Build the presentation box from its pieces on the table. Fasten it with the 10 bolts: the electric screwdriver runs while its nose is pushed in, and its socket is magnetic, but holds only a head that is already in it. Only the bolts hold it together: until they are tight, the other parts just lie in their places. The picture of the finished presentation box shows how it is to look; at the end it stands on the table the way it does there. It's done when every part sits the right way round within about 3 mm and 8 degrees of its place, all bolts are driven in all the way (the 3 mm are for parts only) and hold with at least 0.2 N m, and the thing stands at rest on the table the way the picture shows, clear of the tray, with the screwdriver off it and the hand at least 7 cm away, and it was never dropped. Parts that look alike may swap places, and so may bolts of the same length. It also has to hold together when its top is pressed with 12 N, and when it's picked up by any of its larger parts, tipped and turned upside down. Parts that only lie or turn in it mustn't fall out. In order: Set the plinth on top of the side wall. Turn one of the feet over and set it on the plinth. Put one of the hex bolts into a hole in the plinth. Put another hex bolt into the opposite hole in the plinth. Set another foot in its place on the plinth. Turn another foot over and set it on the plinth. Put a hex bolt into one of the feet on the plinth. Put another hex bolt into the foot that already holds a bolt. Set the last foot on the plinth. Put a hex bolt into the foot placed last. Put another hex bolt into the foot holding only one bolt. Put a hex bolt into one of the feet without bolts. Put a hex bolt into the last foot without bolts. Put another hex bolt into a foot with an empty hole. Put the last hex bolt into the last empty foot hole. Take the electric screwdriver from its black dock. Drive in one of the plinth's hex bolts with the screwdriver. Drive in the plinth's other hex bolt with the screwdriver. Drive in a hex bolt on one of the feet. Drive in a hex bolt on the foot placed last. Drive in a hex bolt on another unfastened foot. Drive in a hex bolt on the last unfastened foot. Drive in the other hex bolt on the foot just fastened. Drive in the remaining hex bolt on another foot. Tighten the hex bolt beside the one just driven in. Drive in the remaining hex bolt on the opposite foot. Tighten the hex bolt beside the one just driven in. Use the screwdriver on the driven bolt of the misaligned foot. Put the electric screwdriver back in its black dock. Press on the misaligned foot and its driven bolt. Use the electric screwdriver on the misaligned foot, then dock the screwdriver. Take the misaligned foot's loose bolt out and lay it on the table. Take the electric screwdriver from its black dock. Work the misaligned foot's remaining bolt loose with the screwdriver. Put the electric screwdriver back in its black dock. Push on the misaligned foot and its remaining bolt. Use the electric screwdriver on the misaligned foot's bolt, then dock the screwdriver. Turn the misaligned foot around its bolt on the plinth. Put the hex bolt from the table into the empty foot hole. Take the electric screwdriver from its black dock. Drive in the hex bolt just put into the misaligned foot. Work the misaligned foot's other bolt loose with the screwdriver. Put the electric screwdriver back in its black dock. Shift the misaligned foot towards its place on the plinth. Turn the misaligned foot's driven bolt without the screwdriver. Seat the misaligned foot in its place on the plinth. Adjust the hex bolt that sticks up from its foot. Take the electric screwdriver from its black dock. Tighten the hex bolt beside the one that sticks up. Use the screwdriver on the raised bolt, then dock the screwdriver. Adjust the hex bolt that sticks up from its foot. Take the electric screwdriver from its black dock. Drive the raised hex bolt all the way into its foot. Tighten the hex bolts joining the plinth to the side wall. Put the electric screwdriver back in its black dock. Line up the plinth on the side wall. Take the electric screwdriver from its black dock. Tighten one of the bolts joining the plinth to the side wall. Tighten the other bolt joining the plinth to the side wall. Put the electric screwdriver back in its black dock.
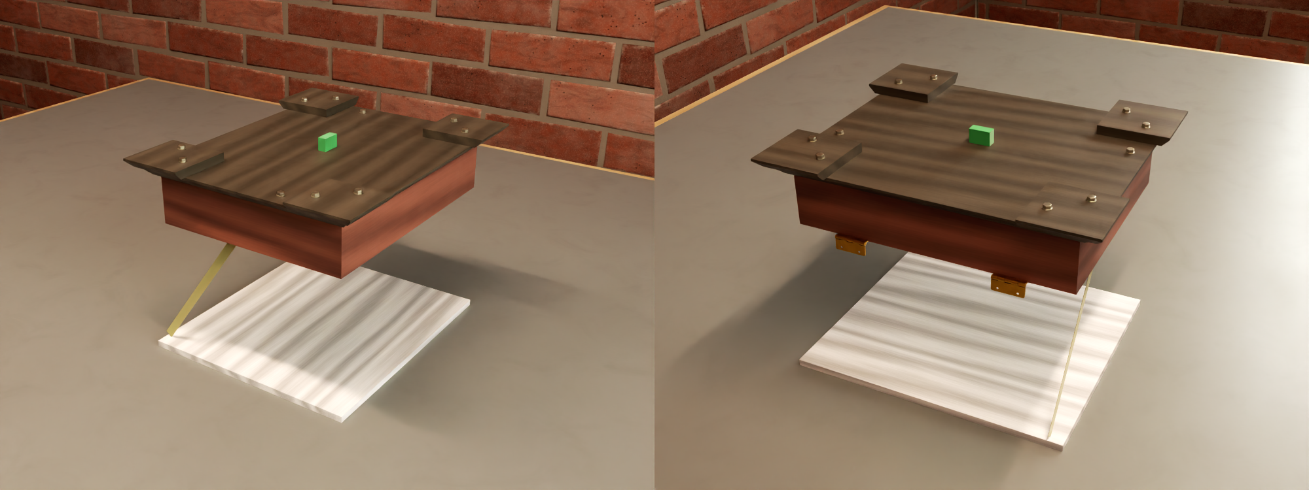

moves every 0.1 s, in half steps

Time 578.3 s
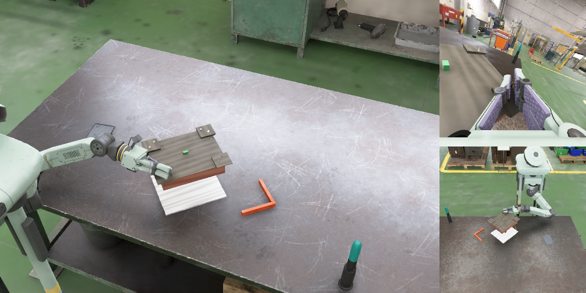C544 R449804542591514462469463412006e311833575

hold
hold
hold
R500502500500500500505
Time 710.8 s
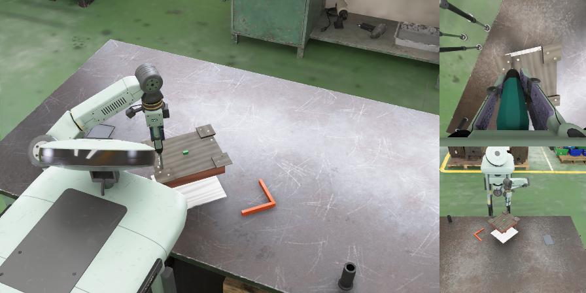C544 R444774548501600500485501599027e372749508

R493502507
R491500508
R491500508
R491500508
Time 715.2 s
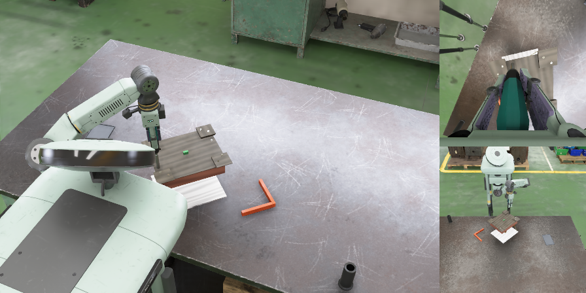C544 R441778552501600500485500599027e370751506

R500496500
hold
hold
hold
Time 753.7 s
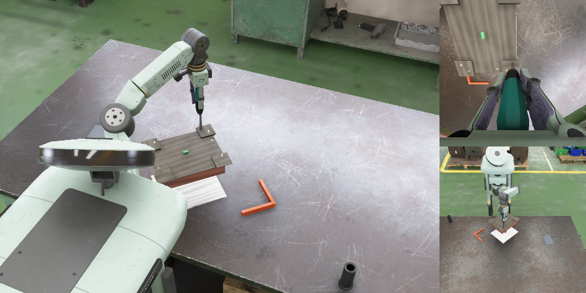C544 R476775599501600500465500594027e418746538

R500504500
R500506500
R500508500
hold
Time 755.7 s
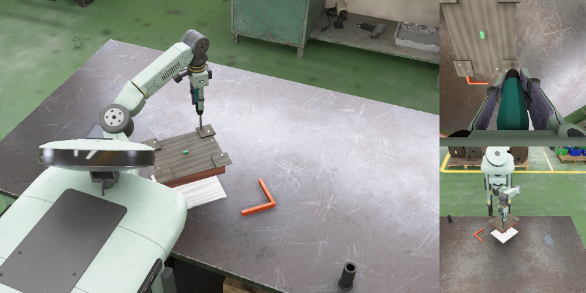C544 R476776599501600501465500594027e417746538

hold
R500508500
hold
hold
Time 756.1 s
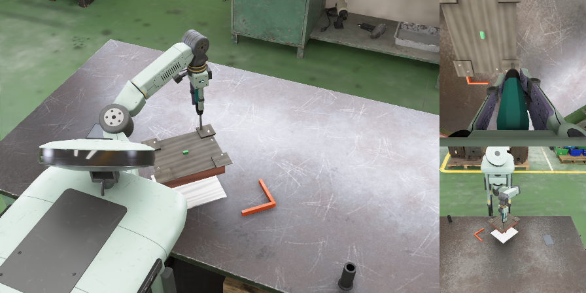C544 R476776599501600501465500594027e417746538

hold
R500508500
hold
hold
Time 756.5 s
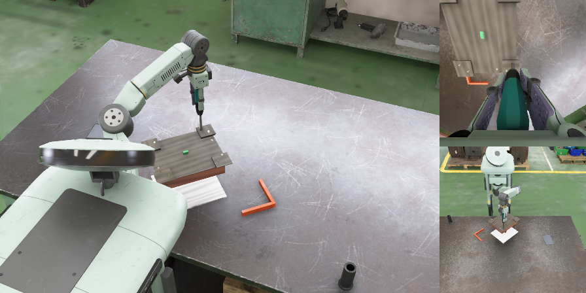C544 R476776599501600501465499594027e417746538

R500508500
hold
hold
R500508500
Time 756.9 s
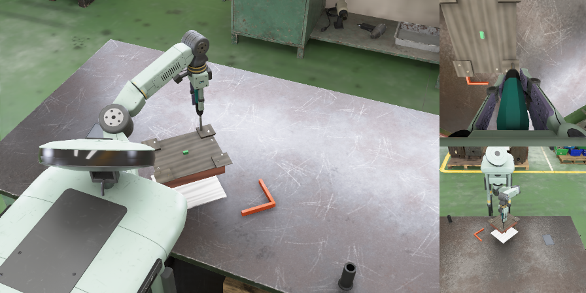C544 R476776599501600501465499594027e417746538

R500506500
R500502502
R500496502
hold
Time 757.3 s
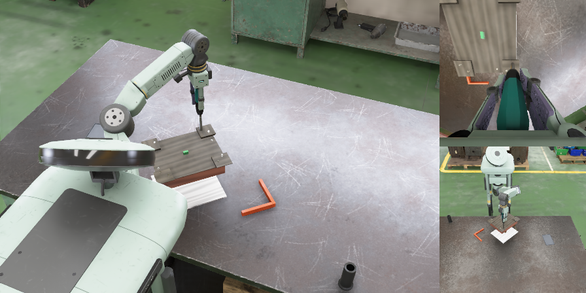C544 R476776599501600500465500594027e417746538

hold
hold
hold
hold
R500506500
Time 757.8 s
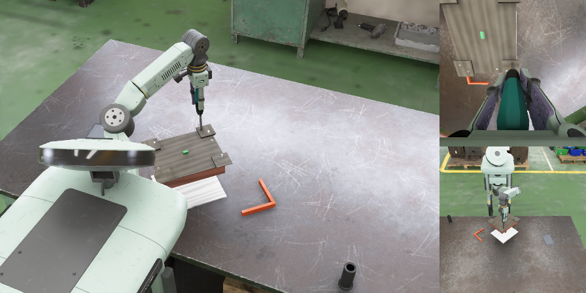C544 R476776599501600500465500594027e417746538

R500514500
R500518500
hold
hold
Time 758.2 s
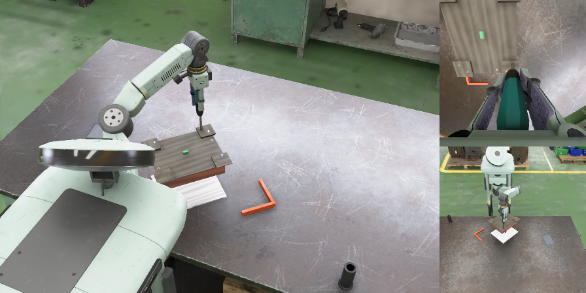C544 R476777599501600501465499594027e416747538

R500512502
hold
hold
hold
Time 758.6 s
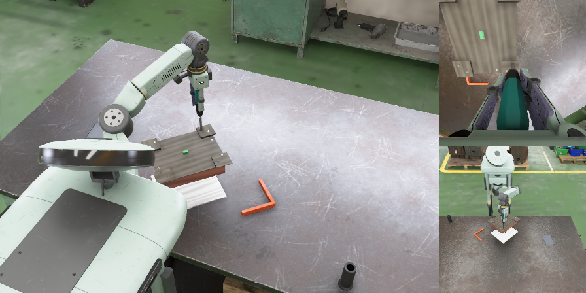C544 R476777599501600501465500594027e417747538

hold
R500508502
R500502500
R500496500
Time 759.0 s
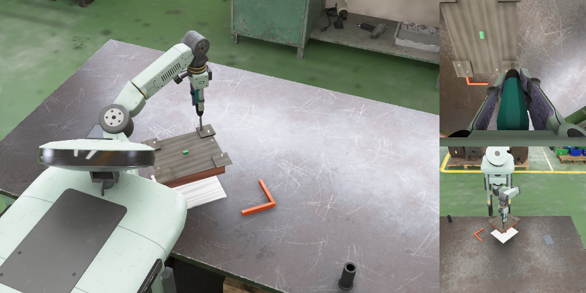C544 R476777599501600501465500594027e417747538

R500492500
hold
R500498500
hold
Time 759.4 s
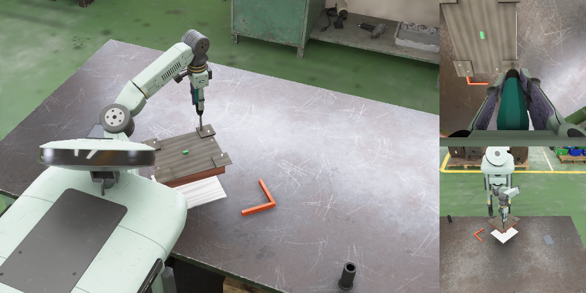C544 R476776599501600500465500594027e417746538

hold
hold
hold
hold
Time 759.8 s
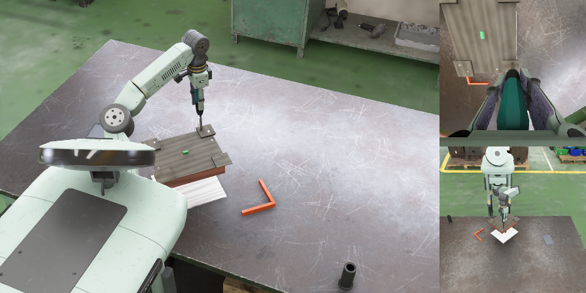C544 R476776599501600500465500594027e417746538

hold
R500496498
R500494498
R500492500
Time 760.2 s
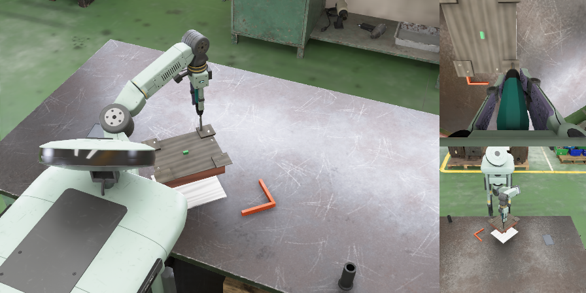C544 R476776599501600500465500594027e417746538

R500490500
R502490500
R500494500
R500496500
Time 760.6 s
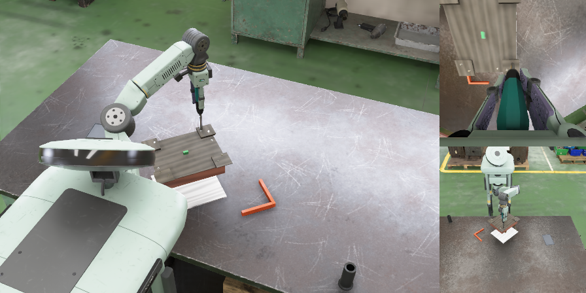C544 R477775599501600500465500594027e418746538

hold
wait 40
R500494498500502500500
R503490493500504500500
R510486476500512500500
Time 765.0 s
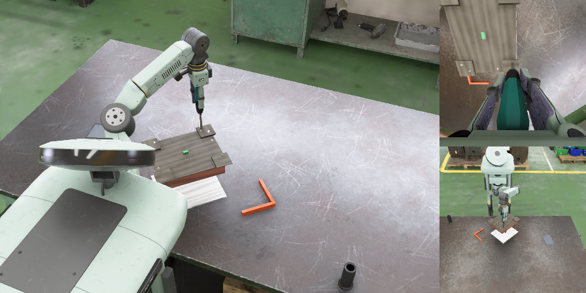C544 R477774599501600500466500594027e418745538

R519486456500520500500
R528490436500526500500
R535494423498526500500
R538496416498524500500
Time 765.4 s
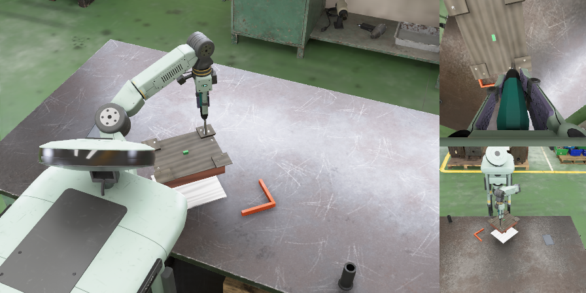C544 R481772589501600501480500598027e414743535

R540496412498524500500
R540496412498524500500e493498497
R541496410498524500500
R538496416498528500500
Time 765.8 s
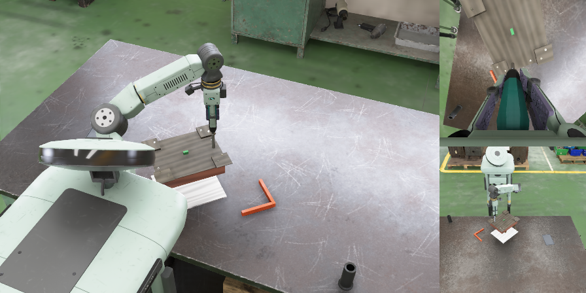C544 R490772569501600500499500600027e412742534

R534496425498530500500
R524496449498528500500
R515496469498522500500
R506498487
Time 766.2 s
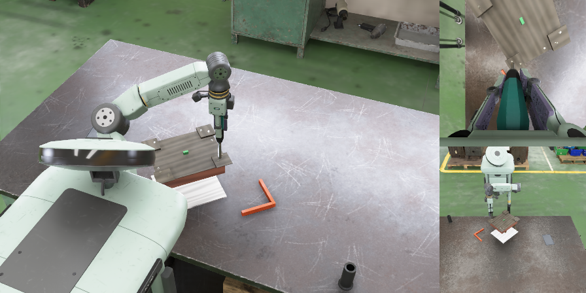C544 R495771557500600500518500598027e414742534

R503498495500504500500
hold
hold
hold
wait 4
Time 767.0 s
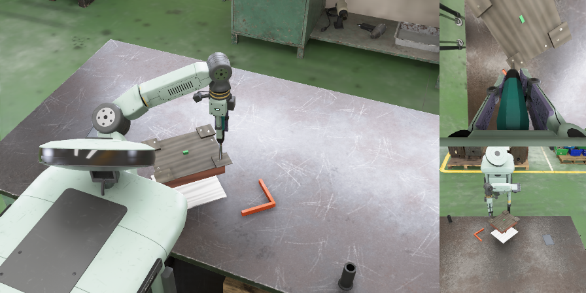C544 R496771557500600500520500598027e414742534

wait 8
R501498506
R502500512
R503504516500500498500
R503508518
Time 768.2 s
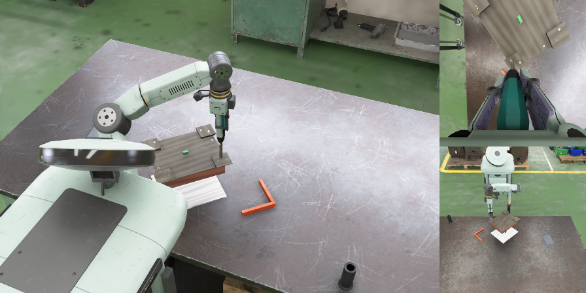C544 R496772559501600499520500598027e415742535

R502510512
R501514506
R500516500
R500512500
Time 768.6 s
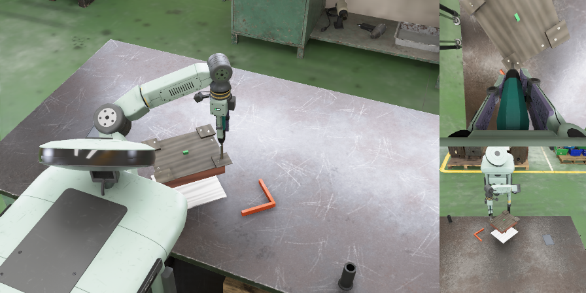C544 R496774561501600499520500598027e414744536

R500508500
R500504500
R500502500
hold
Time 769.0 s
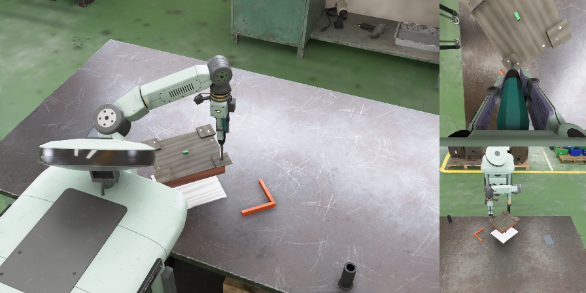C544 R496776561501600499520500598027e414744536

R500500500
hold
hold
hold
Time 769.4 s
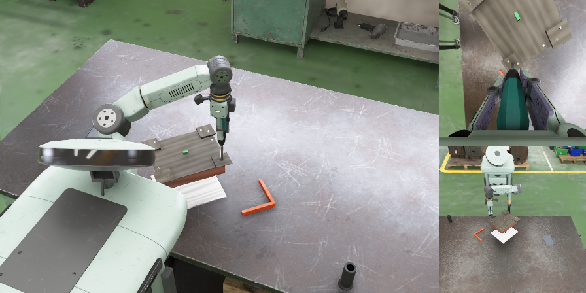C544 R496776561501600499520500598027e414744536

hold
R500498500
R500496500
R500492500
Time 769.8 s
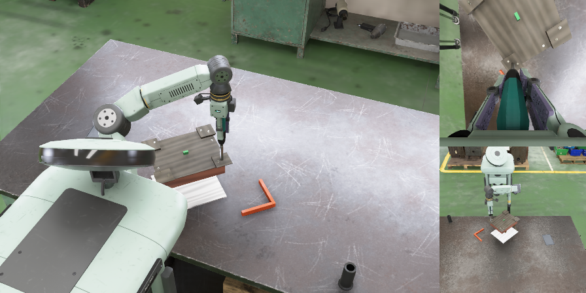C544 R496776561501600499520500598027e414744536

R500488498
R500486498
R500488498
R498490498
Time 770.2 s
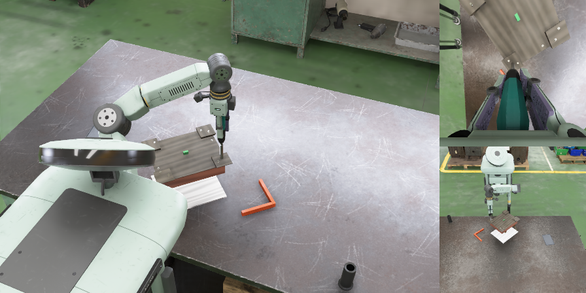C544 R496774560501600499520500598027e414743535

R495492497
R493496493
R492498491
R491500493
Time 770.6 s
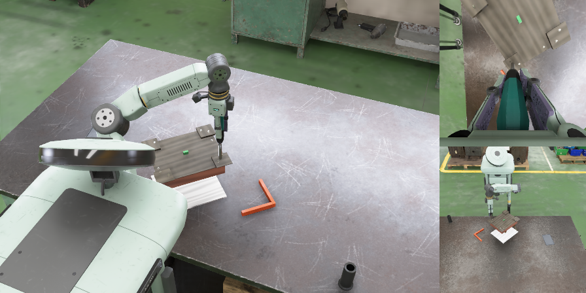C544 R495773559501600500520500598027e413743535

R491498493
R493500493
R493500493e494508501
R495502495
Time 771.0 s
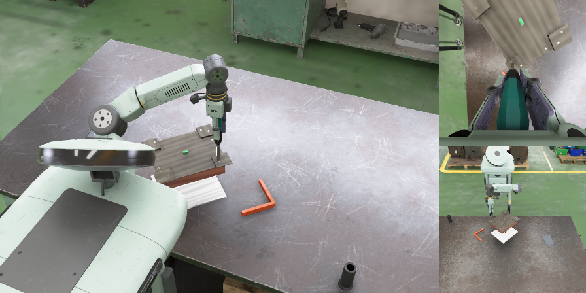C544 R493774558501600500520500598027e411744534

R497502496
R500504498
R500504500
R500506500
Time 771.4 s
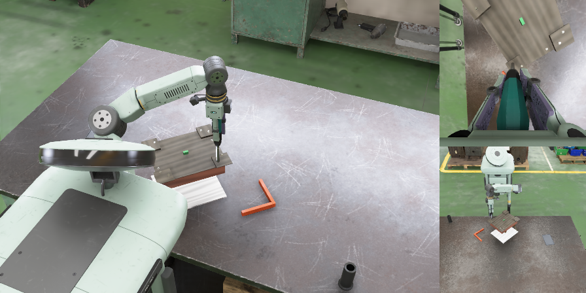C544 R493775558501600499520500598027e411744535

R500504500
hold
R498506500
R498508500
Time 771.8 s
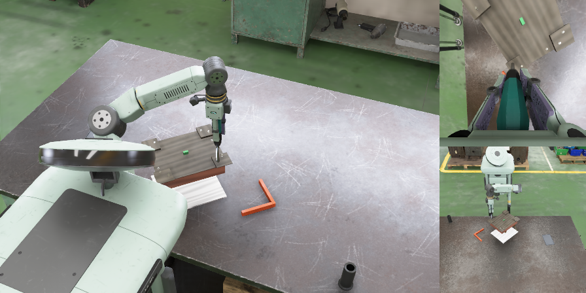C544 R493775557501600500520500598027e411745535

R500508500
hold
hold
hold
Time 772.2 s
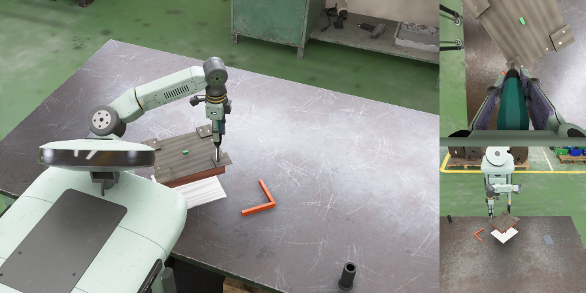C544 R493775557501600500520500598027e411745535

hold
hold
hold
R500506500
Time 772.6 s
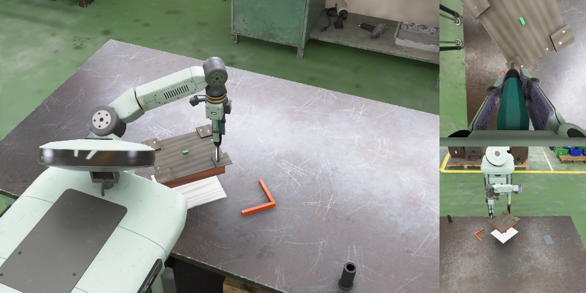C544 R493775557501600500520500598027e410745535

hold
hold
R500508500
hold
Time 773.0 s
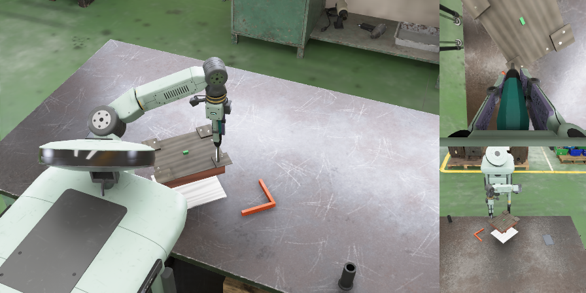C544 R493776557501600500520500598027e410745535

hold
hold
hold
hold
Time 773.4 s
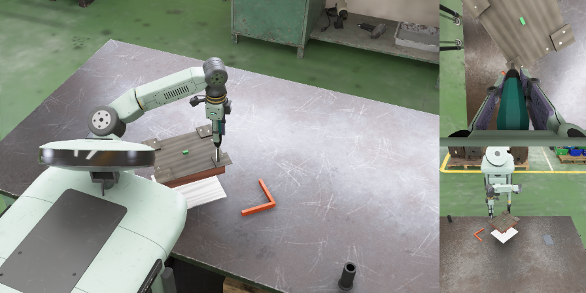C544 R493776557501600500520500598027e410745535

hold
R500508500
hold
hold
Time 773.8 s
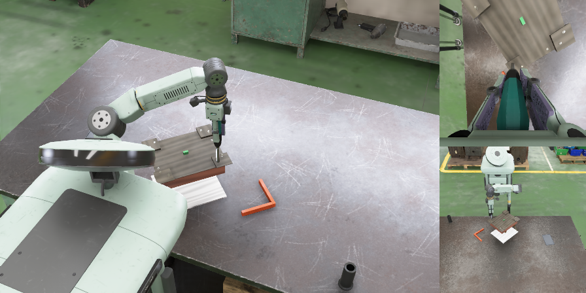C544 R493776557501600500520500598027e410745535

hold
hold
hold
hold
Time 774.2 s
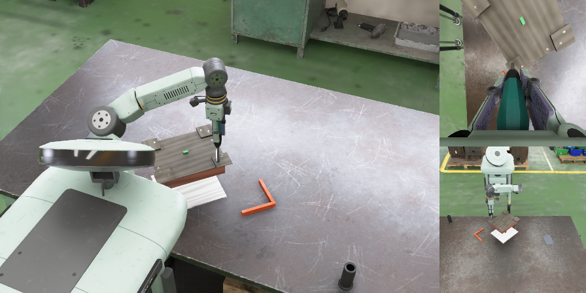C544 R493776557501600500520500598027e410745535

R500508502
hold
hold
R500502500
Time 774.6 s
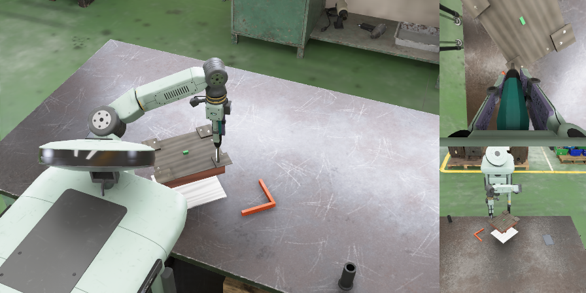C544 R493776557501600499520500598027e410745535

R500498500
R500496500
hold
hold
